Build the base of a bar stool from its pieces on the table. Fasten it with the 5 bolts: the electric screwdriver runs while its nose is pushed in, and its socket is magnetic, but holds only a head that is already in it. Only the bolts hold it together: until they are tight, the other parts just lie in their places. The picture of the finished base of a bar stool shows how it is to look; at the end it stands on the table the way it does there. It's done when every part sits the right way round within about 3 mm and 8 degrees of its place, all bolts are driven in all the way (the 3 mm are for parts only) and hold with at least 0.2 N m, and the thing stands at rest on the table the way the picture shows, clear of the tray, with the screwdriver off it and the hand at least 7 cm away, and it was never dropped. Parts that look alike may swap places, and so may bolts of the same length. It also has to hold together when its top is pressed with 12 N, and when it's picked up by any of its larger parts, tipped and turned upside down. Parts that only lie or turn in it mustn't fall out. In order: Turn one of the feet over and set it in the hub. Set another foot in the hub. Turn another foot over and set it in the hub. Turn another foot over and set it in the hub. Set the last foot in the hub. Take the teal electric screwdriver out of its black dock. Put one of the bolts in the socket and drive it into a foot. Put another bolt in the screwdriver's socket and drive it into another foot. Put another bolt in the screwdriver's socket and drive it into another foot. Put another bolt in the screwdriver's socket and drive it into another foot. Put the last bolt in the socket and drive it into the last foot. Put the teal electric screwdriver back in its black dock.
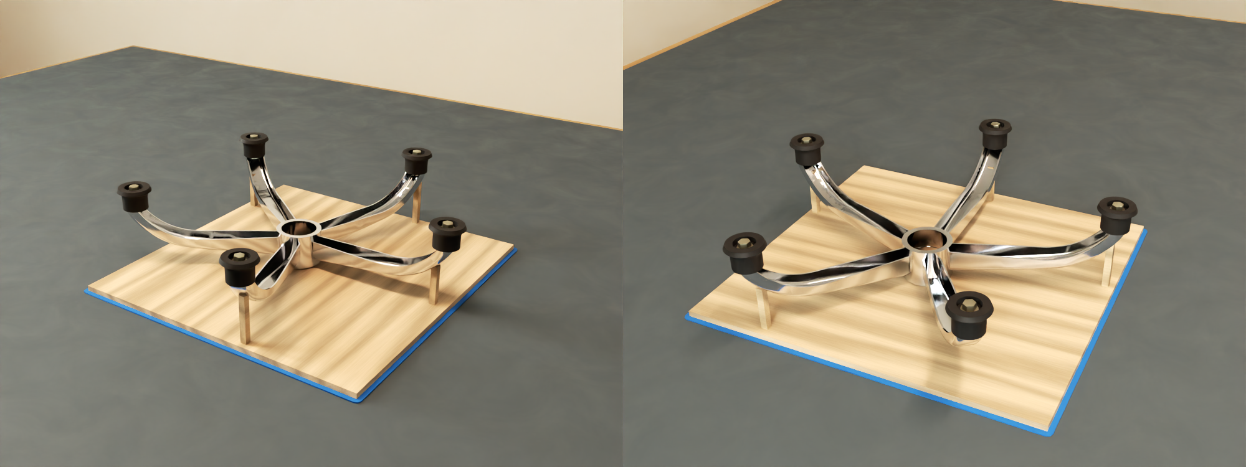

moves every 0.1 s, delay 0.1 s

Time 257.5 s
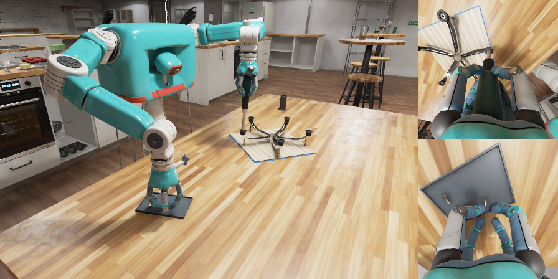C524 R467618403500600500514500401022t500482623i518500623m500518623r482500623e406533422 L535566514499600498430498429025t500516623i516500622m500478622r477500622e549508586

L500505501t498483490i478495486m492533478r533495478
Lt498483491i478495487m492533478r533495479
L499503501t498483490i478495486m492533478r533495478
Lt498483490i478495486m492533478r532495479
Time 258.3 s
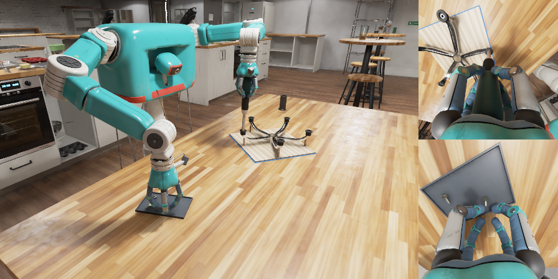C524 R467619403500600500514500401022t500482623i518500623m500518623r482500623e406533422 L535568514499600498430499429025t500516622i516500622m500478622r478500622e549509586

Lt498483490i479495486m492533478r532495479
Lt498483490i479495486m492533478r532495479
L498503501t498483491i479495487m492532479r532495480
L498504501t498483491i479495487m492532479r532495480
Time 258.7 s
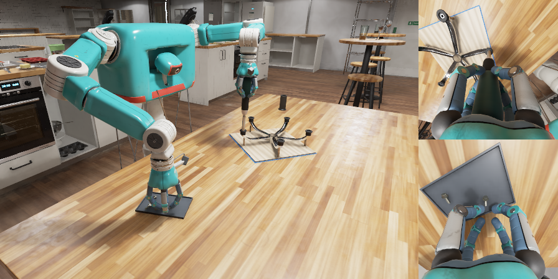C524 R467619403500600500514500401022t500482623i518500623m500518623r482500623e406533422 L535568514500600498430499429025t500516622i516500622m500478622r478500622e549509586

Lt498483491i478495487m492532479r532495479
Lt498483491i479495487m492532479r533495479
L499504501t498483491i479495487m492532479r532495479
Lt498483490i479495487m492533478r532495479
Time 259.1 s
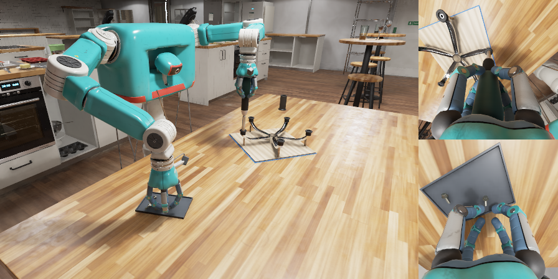C524 R467618403500600500514500401022t500482623i518500623m500518623r482500623e406533422 L535568514500600498430499429025t500516623i516500622m500478622r478500622e549509586

Lt498483490i479495487m492532479r532495479
Lt498483490i479495487m492532479r532495479
Lt498483490i479495487m492532479r532495479
L499504501t498483490i479495487m492532479r532495479
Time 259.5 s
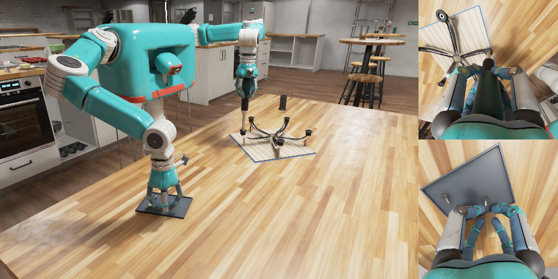C524 R467618403500600500514500401022t500482623i518500623m500518623r482500623e406533422 L534568514500600499430499429025t500516622i516500622m500478622r478500622e548509586

Lt498483491i479495487m492532479r532495479
Lt498483490i479495487m492532479r532495479
Lt498483490i479495487m492532479r532495479
L500504502t498483490i479495487m492532479r532495479
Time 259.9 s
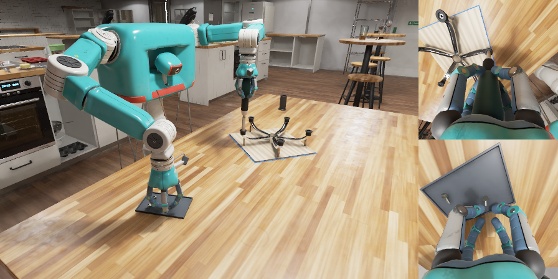C524 R467618403500600500514500401022t500482623i518500623m500518623r482500623e406533422 L534568514500600499430499429025t500516622i516500622m500478622r478500622e548510586

Lt498483490i479495487m492532479r532495479
L499504501t498483490i479495487m492532478r532495479
L499504501t498483491i479495488m492532479r532495480
Lt498483490i479495487m491532479r532495479
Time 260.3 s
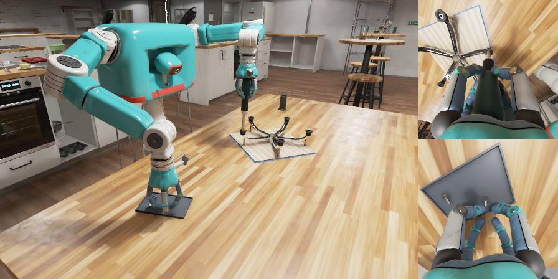C524 R467618403500600500514500401022t500482623i518500623m500518623r482500623e406533422 L534569514500600499430499429025t500516622i516500622m500478622r478500622e548510586

Lt498483490i479494487m491531480r532495479
L500504501t498483490i479494487m491531480r532495479
Lt498483490i479494487m492532479r532495479
L500505502t498483490i479494487m492533478r531495480
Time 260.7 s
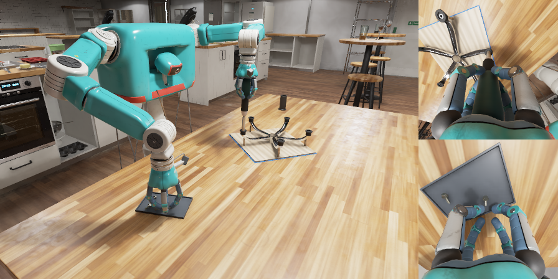C524 R467618403500600500514500401022t500482623i518500623m500518623r482500623e406533422 L534569514500600499430499429025t500516622i516500622m500478622r478500622e548510585

Lt498483490i479494487m491531480r531495480
Lt498483490i479494487m491531480r532495480
Lt498483490i479494487m491531480r532495479
Lt498483490i479494487m491531480r532495479
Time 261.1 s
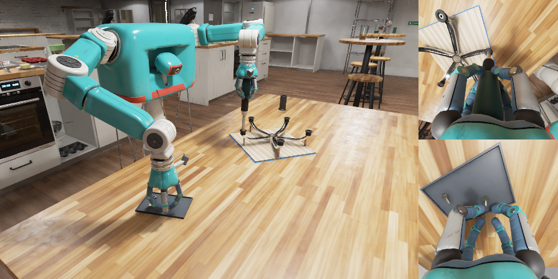C524 R467618403500600500514500401022t500482623i518500623m500518623r482500623e406533422 L534569514500600499430499429025t500516622i516500622m500478622r478500622e548510586

Lt498483490i479494487m491531480r532495480e502520501
Lt498483490i479494487m491531480r531495480
L499503501500498500500t500479486i472500480m500531481r531500481
L499502501500496500500
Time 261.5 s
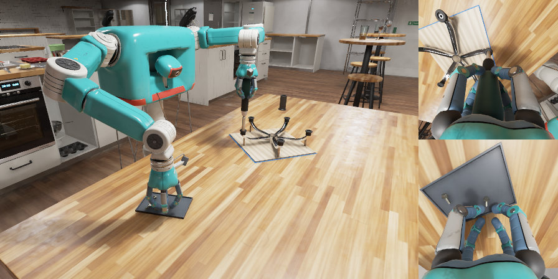C524 R467619403500600500514500401022t500482623i518500623m500518623r482500623e405534422 L534569514500600499430499429025t500516622i516500622m500478622r478500622e549514586

L499501501500495500500t500479487
L499500501500494500500i472500481
L500499501500495500500
L500498500
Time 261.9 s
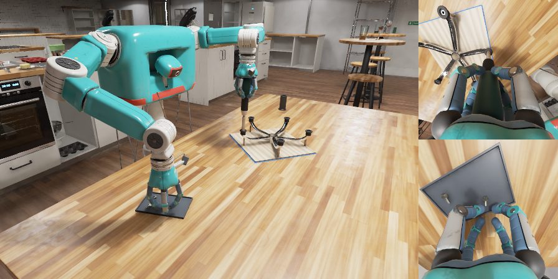C524 R467618403500600500514500401022t500482623i518500623m500518623r482500623e405534422 L534568514500600498435499424025t500516622i516500622m500478622r478500622e549514586

L500495500
L500494501
L500494501500500500500
L499494501
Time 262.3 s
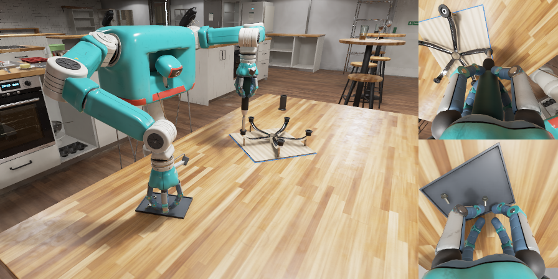C524 R468619403500600500514500401022t500482623i518500623m500518623r482500623e405534422 L535568514500600499436499423025t500516622i516500622m500478623r477500622e549513586

hold
Lm500532480
hold
hold
